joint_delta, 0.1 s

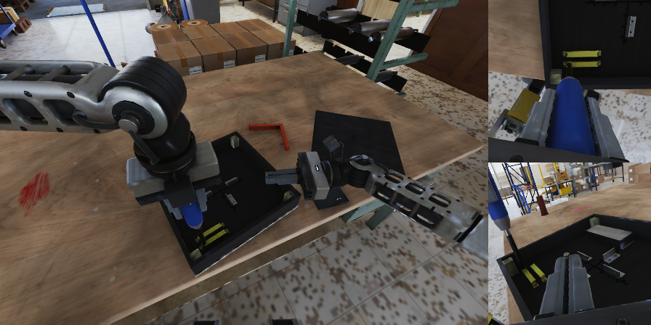R joints 32 44 -54 87 -36 56 -100, 419 -69 879, 0 100 -10, 100 0 0, 2. L joints 90 35 -88 130 -88 92 -65, 298 90 957, 0 0 -100, 33 -94 0, 31. Torso joints 401. Base. Head -1 48. Camera 118 -1 1272, 67 -1 -75, -1 -100 0

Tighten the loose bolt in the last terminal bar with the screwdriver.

R500499500499500500499498 L503448502446500504499469 B500500500
